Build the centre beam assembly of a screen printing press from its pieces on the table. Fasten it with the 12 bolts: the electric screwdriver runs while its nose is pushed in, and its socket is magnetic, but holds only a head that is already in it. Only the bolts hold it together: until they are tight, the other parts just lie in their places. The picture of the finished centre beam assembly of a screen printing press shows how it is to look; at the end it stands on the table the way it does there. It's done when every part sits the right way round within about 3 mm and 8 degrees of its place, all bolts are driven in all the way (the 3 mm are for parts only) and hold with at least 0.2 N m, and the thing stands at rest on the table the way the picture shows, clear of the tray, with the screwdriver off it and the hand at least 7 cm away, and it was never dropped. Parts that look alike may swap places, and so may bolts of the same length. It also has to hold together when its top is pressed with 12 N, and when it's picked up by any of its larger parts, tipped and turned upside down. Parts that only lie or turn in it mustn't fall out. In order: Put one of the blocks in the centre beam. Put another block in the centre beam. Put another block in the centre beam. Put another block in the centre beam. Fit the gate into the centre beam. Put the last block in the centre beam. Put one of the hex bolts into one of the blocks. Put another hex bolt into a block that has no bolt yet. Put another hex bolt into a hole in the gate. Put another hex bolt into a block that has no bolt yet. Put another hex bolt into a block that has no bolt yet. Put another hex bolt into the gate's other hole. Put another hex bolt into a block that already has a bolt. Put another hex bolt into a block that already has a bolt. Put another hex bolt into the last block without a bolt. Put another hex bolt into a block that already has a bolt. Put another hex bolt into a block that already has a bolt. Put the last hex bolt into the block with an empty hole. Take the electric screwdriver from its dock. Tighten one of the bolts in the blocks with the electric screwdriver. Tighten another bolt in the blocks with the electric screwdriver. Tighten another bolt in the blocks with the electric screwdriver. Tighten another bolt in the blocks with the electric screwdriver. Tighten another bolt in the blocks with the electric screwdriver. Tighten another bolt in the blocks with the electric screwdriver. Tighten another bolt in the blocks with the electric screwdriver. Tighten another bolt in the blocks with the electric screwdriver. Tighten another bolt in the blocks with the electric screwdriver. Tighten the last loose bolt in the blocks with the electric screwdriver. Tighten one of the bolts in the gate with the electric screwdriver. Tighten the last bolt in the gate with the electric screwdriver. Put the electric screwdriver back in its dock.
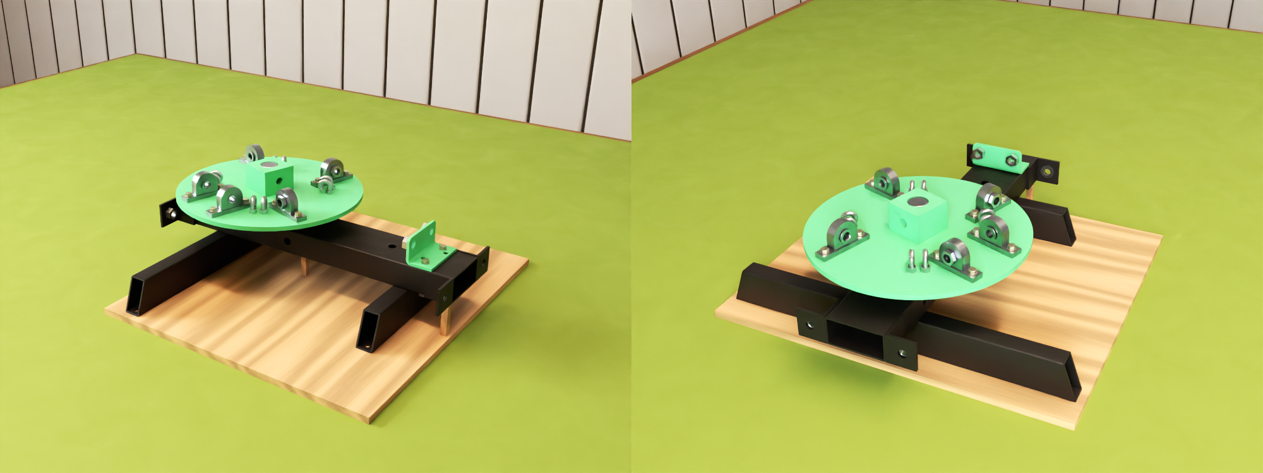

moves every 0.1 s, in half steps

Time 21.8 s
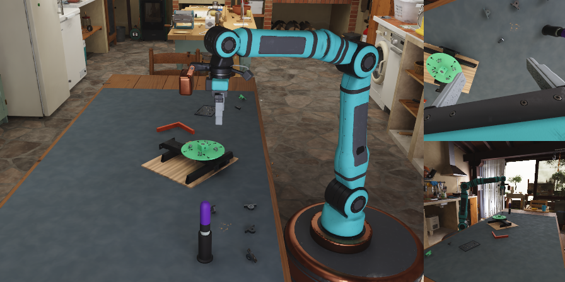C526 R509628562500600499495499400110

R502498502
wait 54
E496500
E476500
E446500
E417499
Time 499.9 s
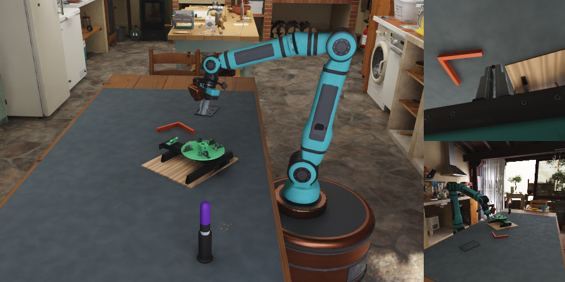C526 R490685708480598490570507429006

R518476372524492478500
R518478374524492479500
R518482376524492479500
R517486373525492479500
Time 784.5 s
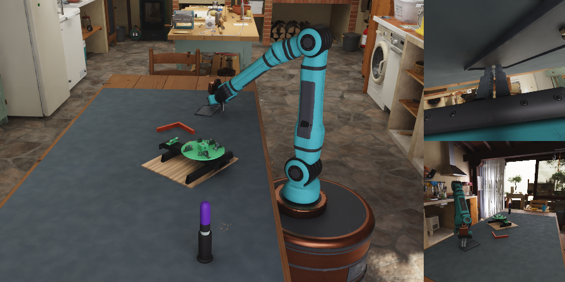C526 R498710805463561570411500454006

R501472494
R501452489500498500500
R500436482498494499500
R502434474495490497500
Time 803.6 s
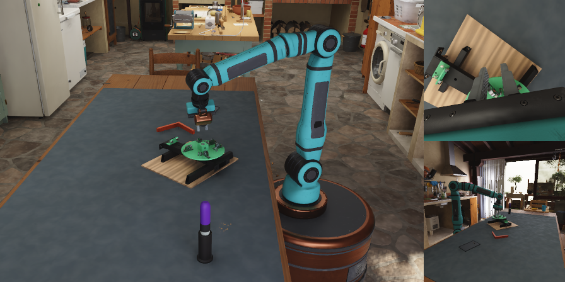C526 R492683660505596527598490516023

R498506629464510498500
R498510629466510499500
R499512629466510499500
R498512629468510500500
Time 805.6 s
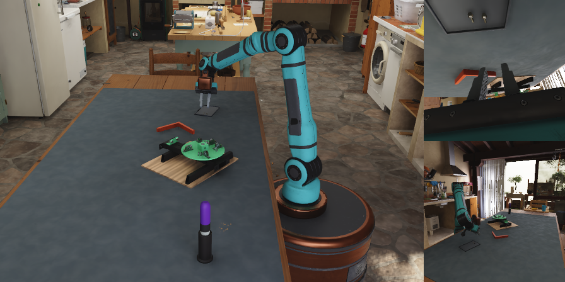C526 R490697764493575434599500489025

R499534595468512506500
R499534565479508505500
R500534538486504504500
R501524516
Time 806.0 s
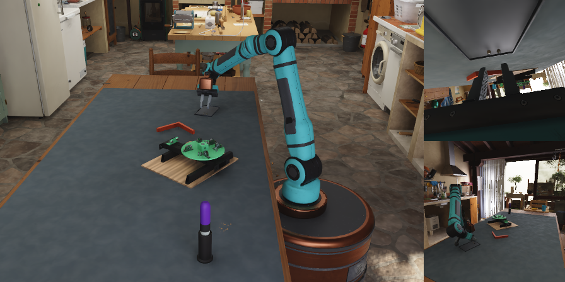C526 R490704780486562422599500483025

R501514506
hold
hold
hold
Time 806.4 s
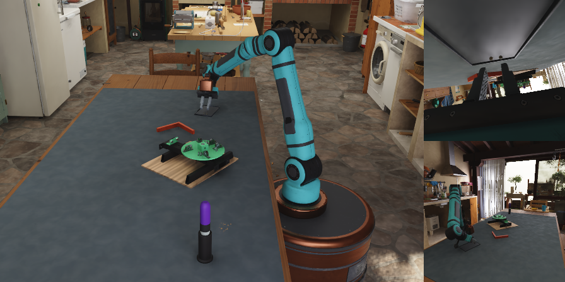C526 R490706781486561422598501483025

hold
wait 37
R502498498500502500484
R501504496
R501510494
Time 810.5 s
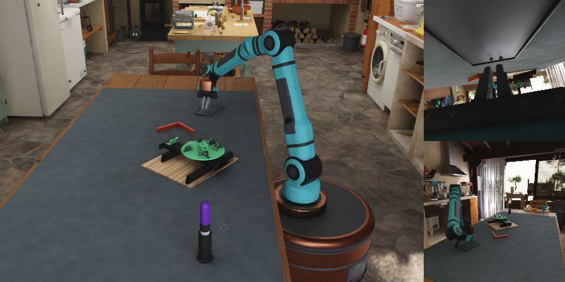C526 R490707781485561422598501482009

R499512492500502500500
R499514492
R499512492
R501510494
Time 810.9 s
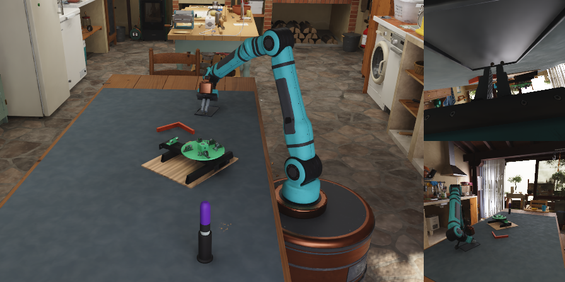C526 R489709780485561422598500481009

R501506496
hold
R500500498
hold
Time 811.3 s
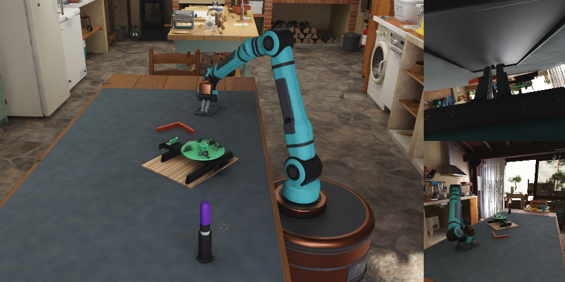C526 R489710780485561422598500481009

hold
R502498498500500500491
hold
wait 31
R502492498
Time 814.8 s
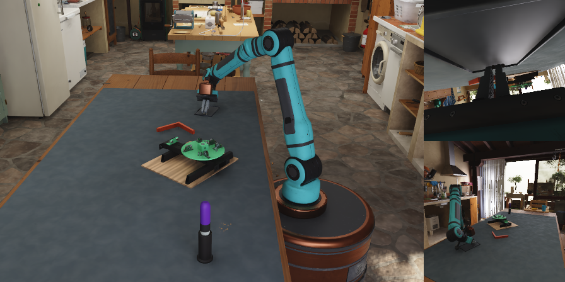C526 R489710779485561422598500481006

R501474494
R503456483504502499500
R505442464510508498500
R507436442518514497500
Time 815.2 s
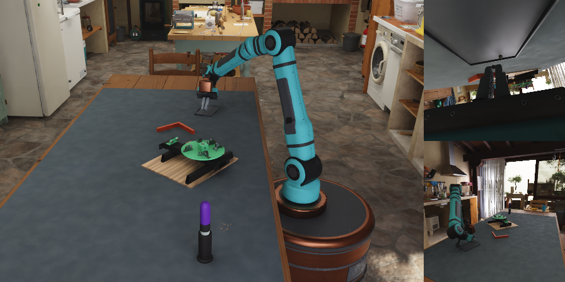C526 R489705777484562423598500480006

R510436418525520493500
R510440401531524491500
R511444390532526488500
R511450384531526486500
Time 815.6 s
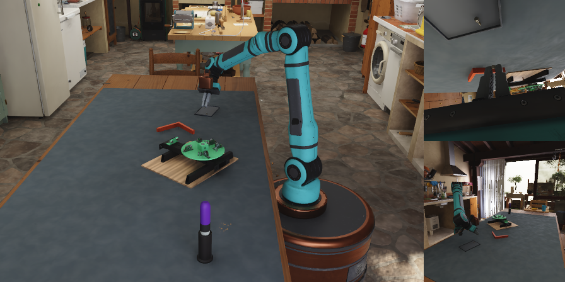C526 R490696763479574436595499468006

R514456381529526486500
R516462378529526487500
R515466376529526486500
R514468374528526485500
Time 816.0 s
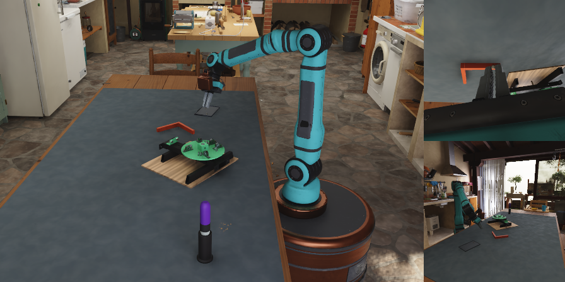C526 R492689743478585453589498454006

R511470375525526483500
R512470376524526482500
R514474376523526481500
R514476375523526480500
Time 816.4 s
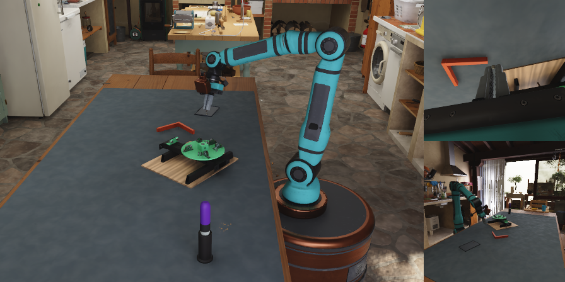C526 R494685723482593469581496441006

R514478373522526479500
R511480373521524478500
R513480372520524477500
R516482370518526475500
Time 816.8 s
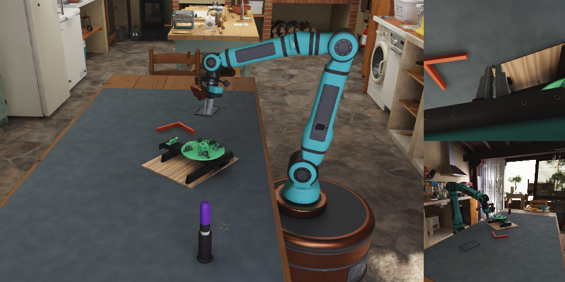C526 R496682702490598483571495430006

R518482371518528473500
R518484372517528472500
R516486370516528472500
R516490368515528471500
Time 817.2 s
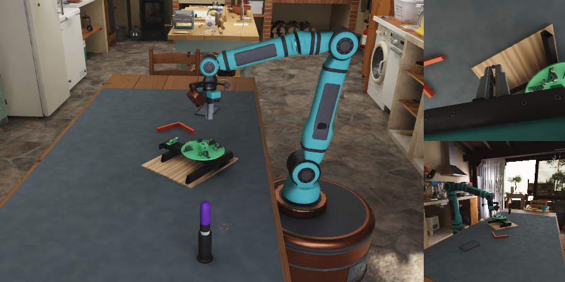C526 R498680681503600494558493419006

R516490364515528469500
R516492365514530466500
R513494366511530465500
R512498371510532464500
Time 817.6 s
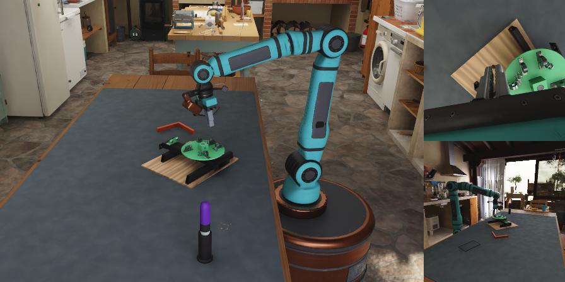C526 R501679660520598501542492410006

R511504377508532464500
R512512386508530464500
R511518402506528466500
R509526421504522472500
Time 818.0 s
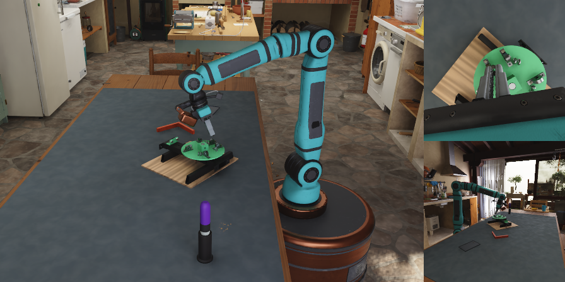C526 R502680640538592501525491404006

R505536448
R504538470
R502528488
R503516496
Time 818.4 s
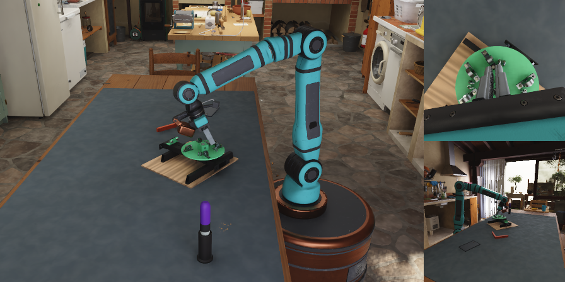C526 R503686634545589499518490402006

hold
R502502500
R502500502
hold
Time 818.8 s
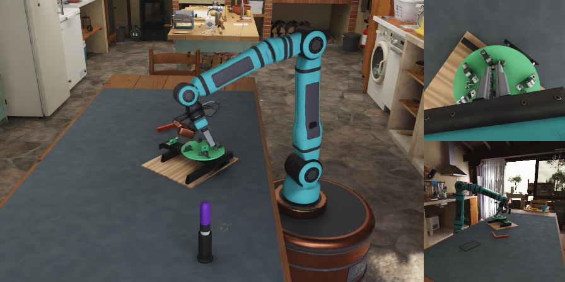C526 R503687633545589499518490402006

hold
hold
R502498502
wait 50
R502502502500502500500
R502504502
R502508502
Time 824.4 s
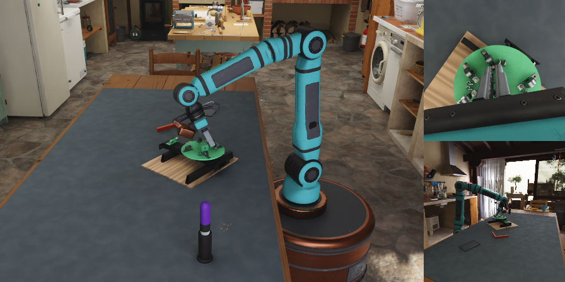C526 R503688634545589499518490402006

R500508500500502500500
R500506500
R502504500
hold
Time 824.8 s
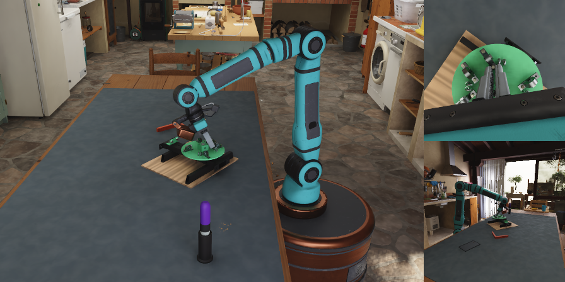C526 R503689633545589499517490402006

hold
R502500502
R502500502
R502502502
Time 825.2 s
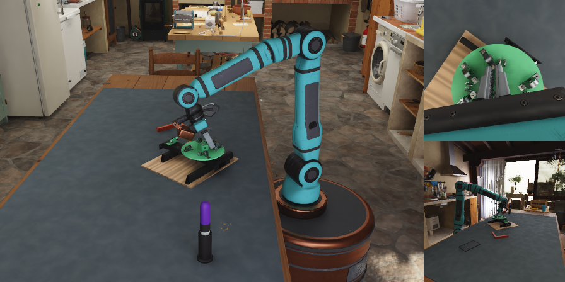C526 R503690634545589499517490402006

hold
hold
hold
hold
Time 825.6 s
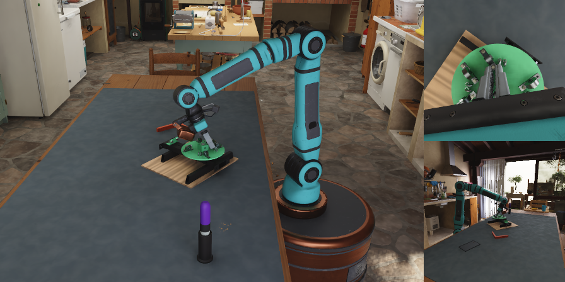C526 R503690634545589498517490402006

hold
hold
hold
hold
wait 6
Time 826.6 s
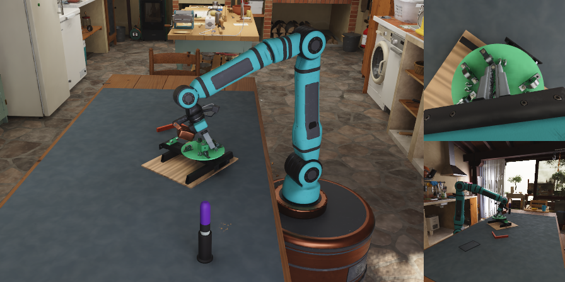C526 R503690634545589498517490402006

R502498500500500500515
R502498500500500500504
hold
hold
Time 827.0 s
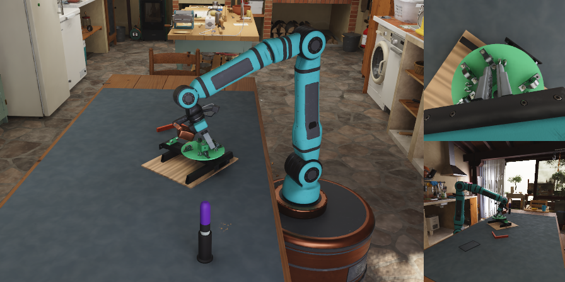C526 R503690634545589499517490402010

hold
hold
hold
hold
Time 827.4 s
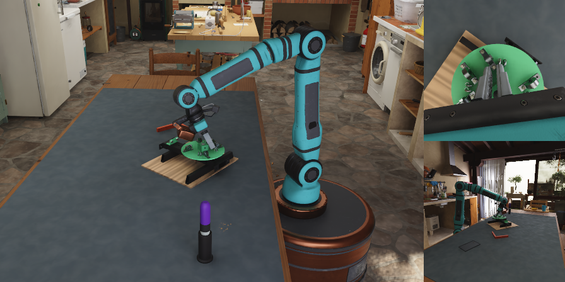C526 R503690634545589499517490402010

hold
hold
hold
hold
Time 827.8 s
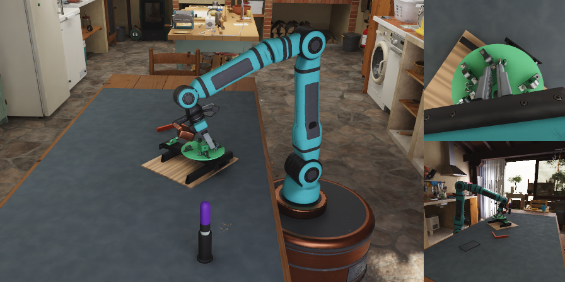C526 R503690634545589499517490402010

hold
hold
hold
hold
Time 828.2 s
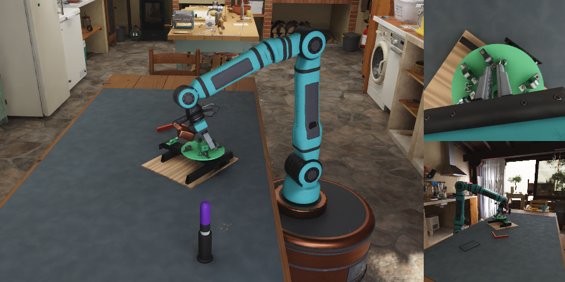C526 R503690634545589499517490402010

hold
hold
hold
hold
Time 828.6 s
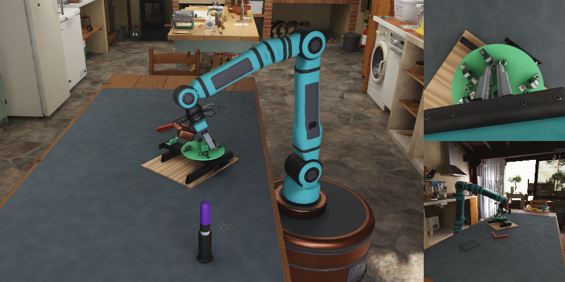C526 R503690634545589499517490402010

hold
hold
hold
hold
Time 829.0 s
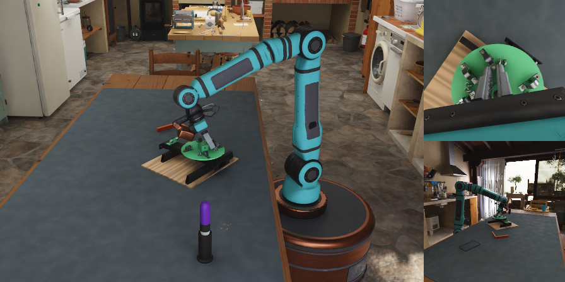C526 R503690634545589499517490402010

hold
hold
hold
hold
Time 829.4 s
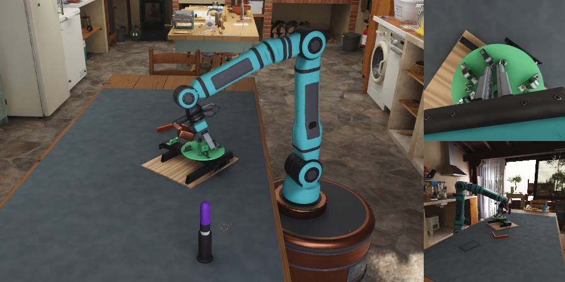C526 R503690634545589499517490402010

hold
hold
hold
hold
